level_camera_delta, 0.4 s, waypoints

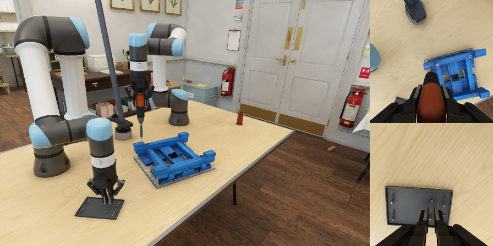R -255 575 664, 0 100 1, 100 0 0, 10. L -195 325 1022, 0 100 0, 96 0 30, 36. Camera 624, 1 38 92, 100 -4 0

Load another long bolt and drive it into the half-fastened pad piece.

R500500500 L501507498500500500465
